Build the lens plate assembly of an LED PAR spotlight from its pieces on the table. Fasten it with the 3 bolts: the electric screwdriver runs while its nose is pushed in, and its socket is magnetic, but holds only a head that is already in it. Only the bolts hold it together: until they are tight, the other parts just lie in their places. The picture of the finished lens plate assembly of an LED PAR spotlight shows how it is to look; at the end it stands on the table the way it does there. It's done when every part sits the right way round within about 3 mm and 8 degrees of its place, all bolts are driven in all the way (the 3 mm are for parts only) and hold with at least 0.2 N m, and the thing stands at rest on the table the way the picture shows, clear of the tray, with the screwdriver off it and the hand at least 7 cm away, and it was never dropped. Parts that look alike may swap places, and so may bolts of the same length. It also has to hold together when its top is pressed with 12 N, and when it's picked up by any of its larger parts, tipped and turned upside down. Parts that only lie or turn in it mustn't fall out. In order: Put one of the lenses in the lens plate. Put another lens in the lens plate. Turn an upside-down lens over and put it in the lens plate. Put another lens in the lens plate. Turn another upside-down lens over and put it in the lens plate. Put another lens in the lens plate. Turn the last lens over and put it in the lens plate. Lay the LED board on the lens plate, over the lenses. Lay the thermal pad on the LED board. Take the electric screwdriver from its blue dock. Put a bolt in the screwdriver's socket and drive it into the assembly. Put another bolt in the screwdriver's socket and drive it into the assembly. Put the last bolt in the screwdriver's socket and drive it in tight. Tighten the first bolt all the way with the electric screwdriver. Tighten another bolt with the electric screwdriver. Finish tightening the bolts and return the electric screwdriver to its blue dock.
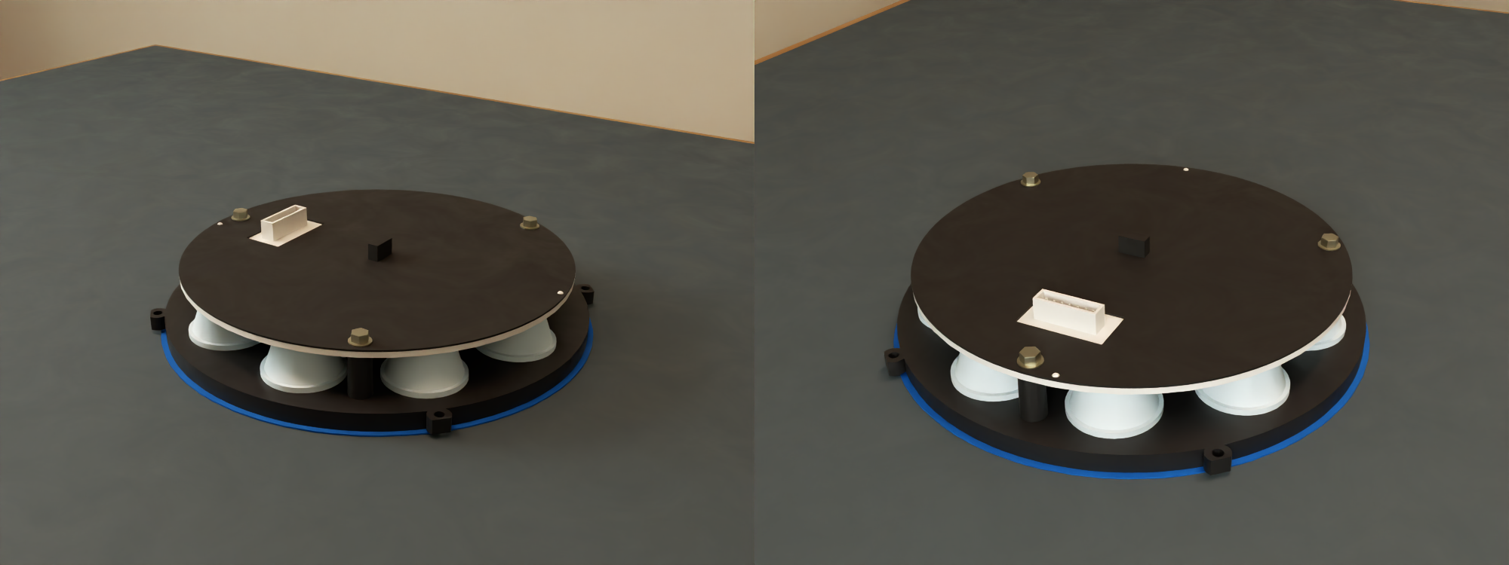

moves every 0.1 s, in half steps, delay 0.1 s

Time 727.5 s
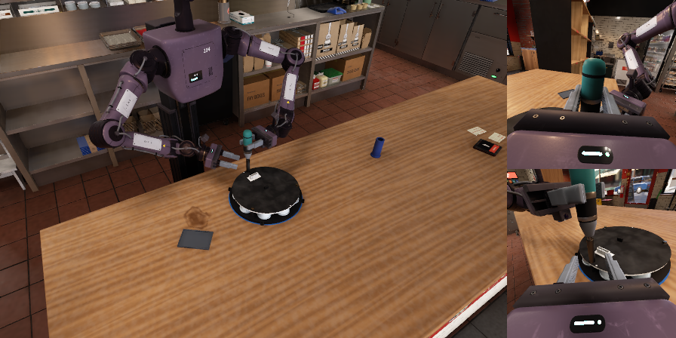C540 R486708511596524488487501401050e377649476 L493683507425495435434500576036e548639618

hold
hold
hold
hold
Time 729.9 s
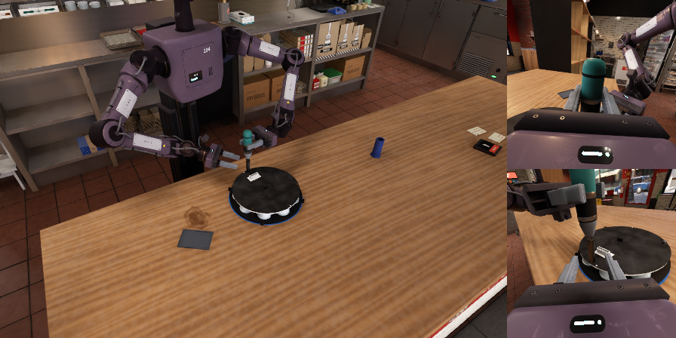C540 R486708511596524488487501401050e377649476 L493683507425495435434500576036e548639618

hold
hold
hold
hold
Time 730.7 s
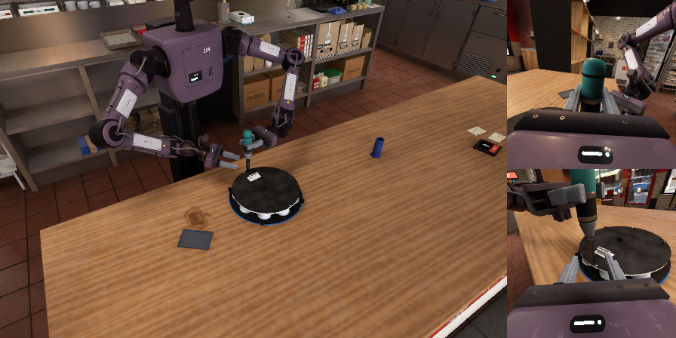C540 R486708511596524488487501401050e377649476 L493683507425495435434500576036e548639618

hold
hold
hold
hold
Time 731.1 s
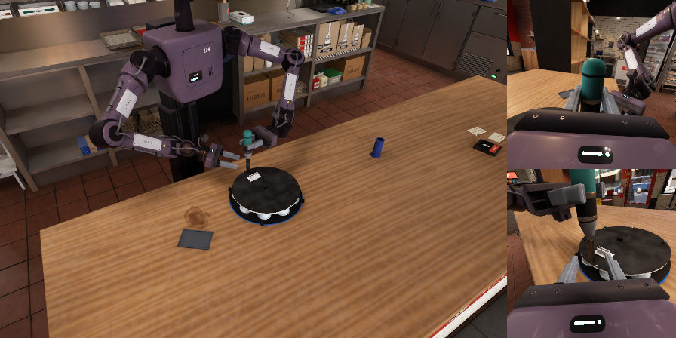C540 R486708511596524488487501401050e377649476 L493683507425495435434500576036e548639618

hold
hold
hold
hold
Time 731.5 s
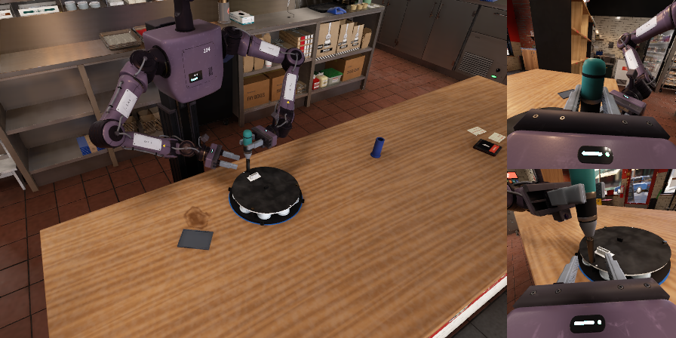C540 R486708511596524488487501401050e377649476 L493683507425495435434500576036e548639618

hold
hold
hold
hold
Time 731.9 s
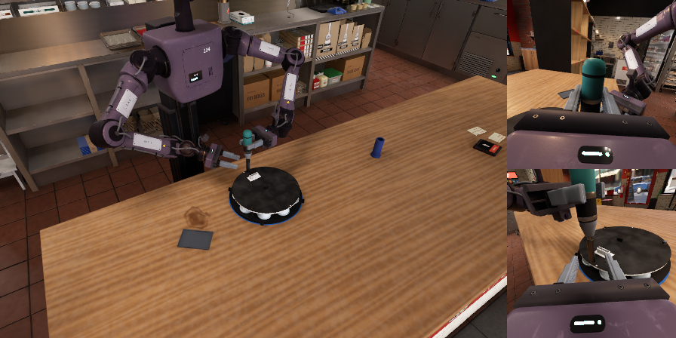C540 R486708511596524488487501401050e377649476 L493683507425495435434500576036e548639618

hold
hold
hold
hold
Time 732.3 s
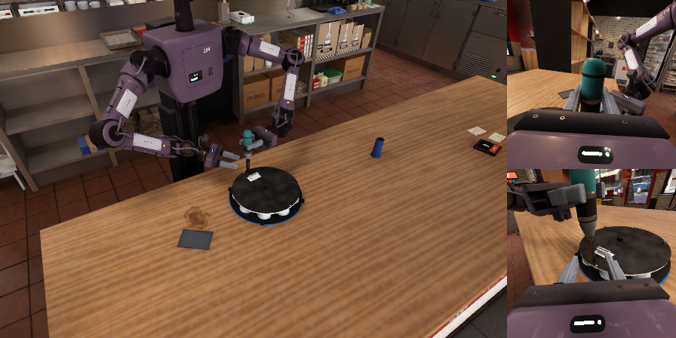C540 R486708511596524488487501401050e377649476 L493683507425495435434500576036e548639618

hold
hold
hold
hold
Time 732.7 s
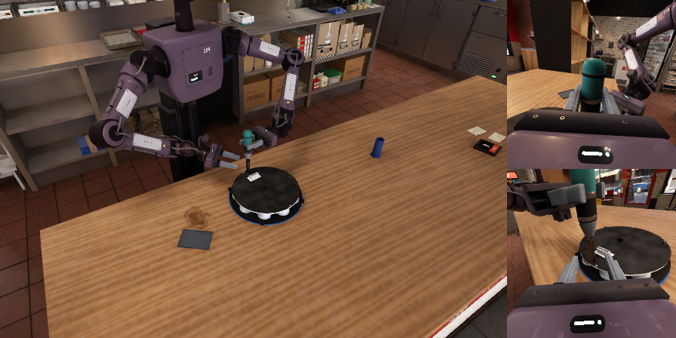C540 R486708511596524488487501401050e377649476 L493683507425495435434500576036e548639618

hold
hold
hold
hold
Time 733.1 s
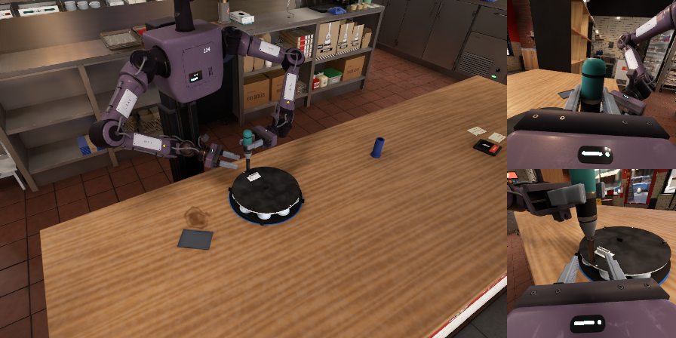C540 R486708511596524488487501401050e377649476 L493683507425495435435500576036e548639618

hold
hold
hold
hold
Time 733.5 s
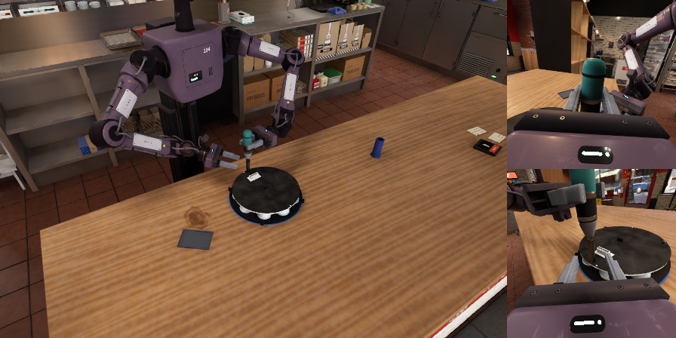C540 R486708511596524488487501401050e377649476 L493683507425495435435500576036e548639618

hold
hold
hold
R493496502 L500504500
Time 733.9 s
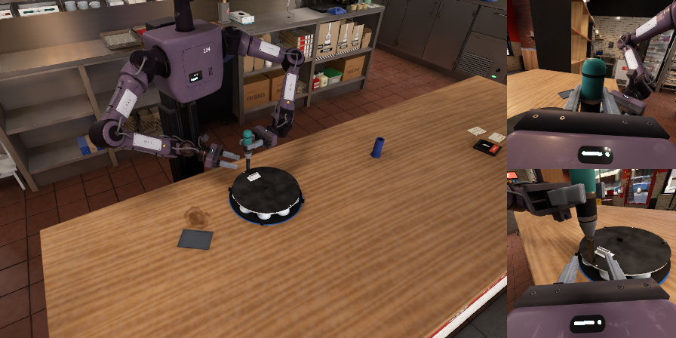C540 R486708511596524488487501401050e377649476 L493683507425495435434500576036e548639618

R486488503500500500503 L500496500
R477478500 L499484501
R467470494500498503491e449468504 L499474501
R480478475500496508500 L507458496500494500500
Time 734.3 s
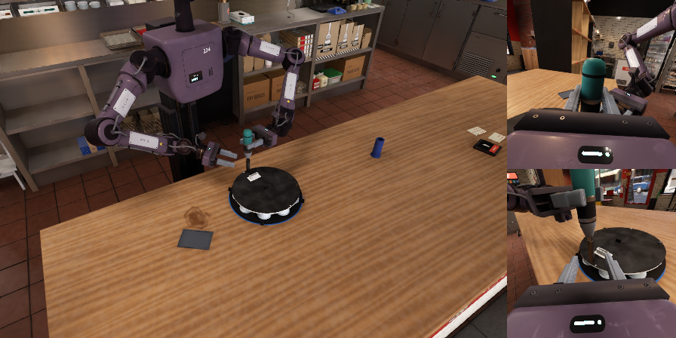C540 R483705511596524488487501401050e374647476 L493681507425496434434499575036e548638619

R505492449500494514483 L521448490500484500500
R523504433502492518500 L539460482500476500500
R526510427502492521474 L555480472500468500500
R526510427502494521500 L560492469501464499500
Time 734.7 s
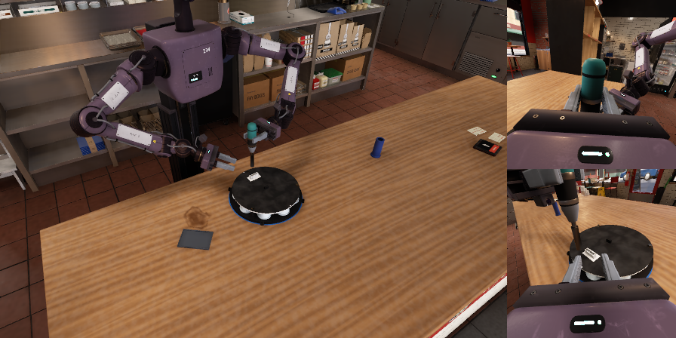C540 R484704499593535493492501400031e366637476 L499672503435496424424499565036e549634623

R524510429500494520492 L560494472501462499500
R526508430500492520500 L559496473500462500500e499502504
R526508433500492520493 L557496472500464500500
R526508430500494520500 L559496471503464500500
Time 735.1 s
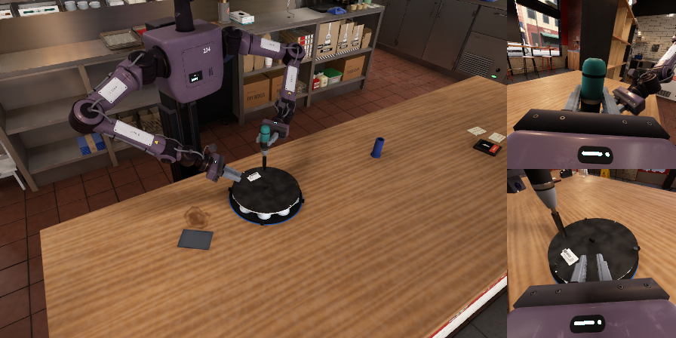C540 R490706483587549498497501400012e367630474 L513672496458497409409499542036e549635626

R526510430502494521496 L560496472503462500500
R526508433500494520500 L560494475501462499500
R521512437502494518500 L560494475500462500500
R515520456500496514500 L559494476500464500500
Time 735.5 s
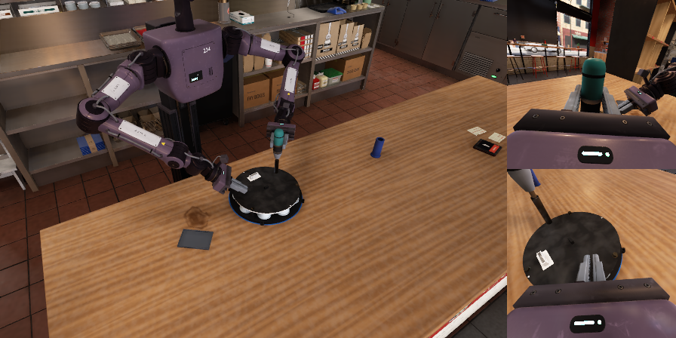C540 R496709467579561502501502400005e374628471 L527671489486499401401499514036e548637625

R507530479499498507500 L560494478501464499500
R500532494 L560494478501462499500
R499526501 L559494479503462500500e498512465
R499520501500500500500e517508497 L552502481501466501500
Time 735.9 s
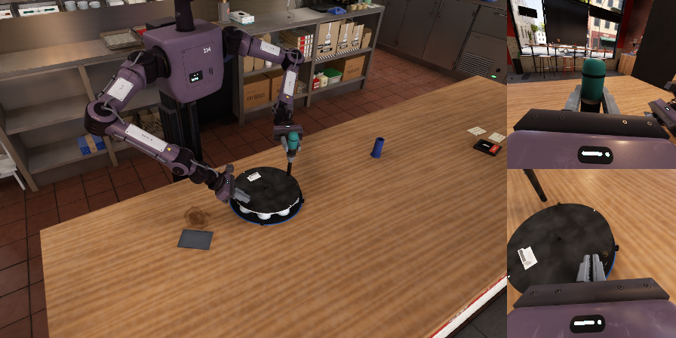C540 R498715462576565504503502400005e380629469 L540671484514501401401499486036e547640621

R499516501 L546512484500472500500
R501512501 L532524489500480500500
R499514504 L513528496
R496516504 L500522500
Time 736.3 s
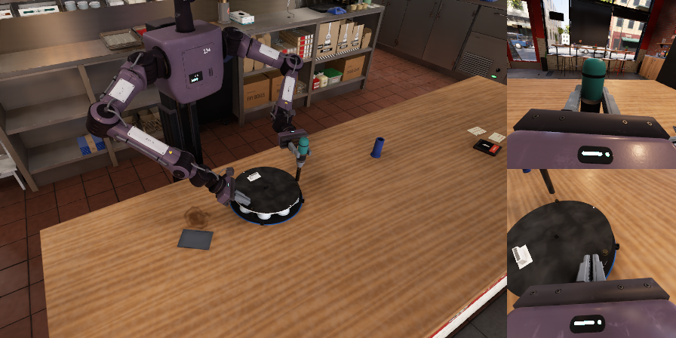C540 R498718462577564504503502400005e382630469 L549675480532501405405499468036e546644614

hold
hold
hold
hold
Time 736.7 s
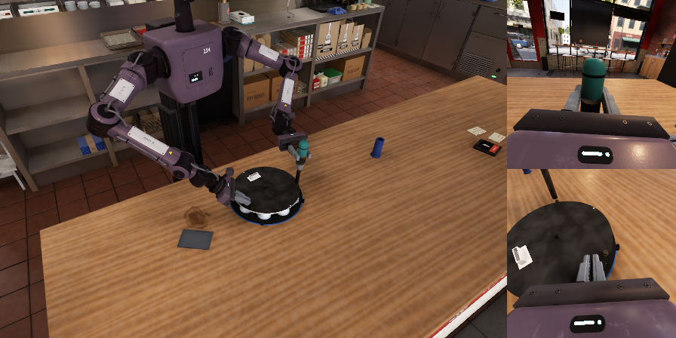C540 R498718462577563504503502400005e382631469 L549677480532502405405499468036e545646613

hold
R493516504
hold
hold
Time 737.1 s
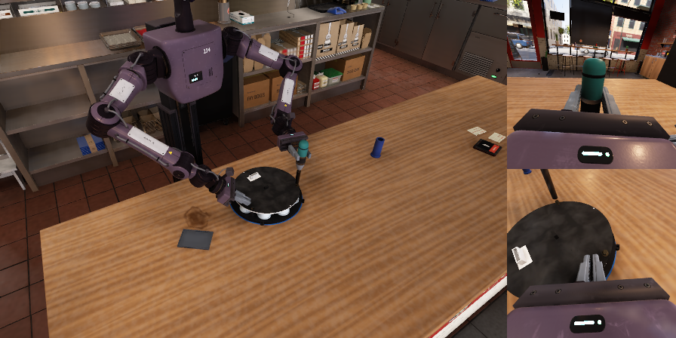C540 R498718462577563504503502400005e382631469 L549677480532502405405499468036e545646613

hold
hold
hold
hold
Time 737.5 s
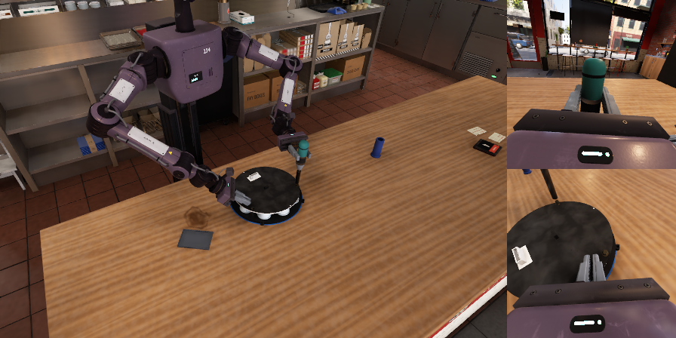C540 R498718462577563504503502400005e382631469 L549677480532502405405499468036e545646613

hold
hold
hold
hold
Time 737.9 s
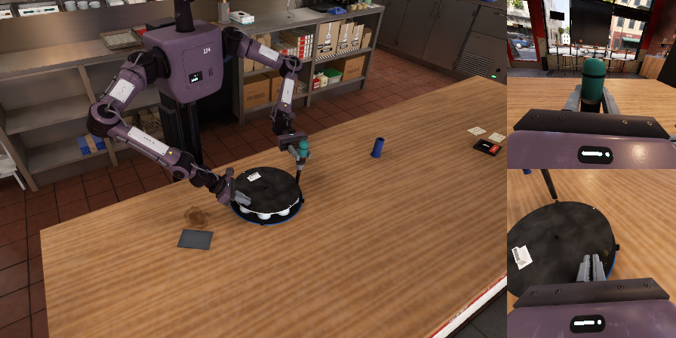C540 R498718462577563504503502400005e382631469 L549677480532502405405499468036e545646613

hold
hold
hold
hold
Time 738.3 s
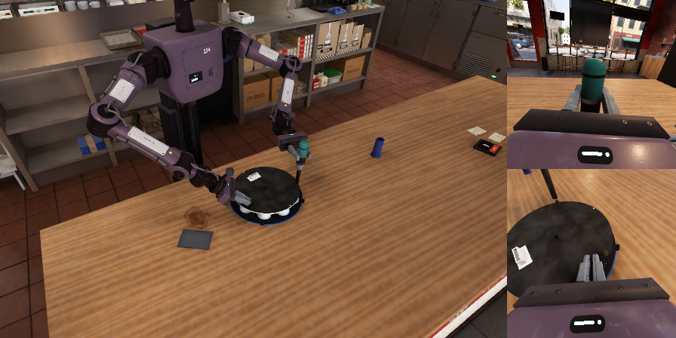C540 R498718462577563504503502400005e382631469 L549677480532502405405499468036e545646613

hold
hold
hold
hold
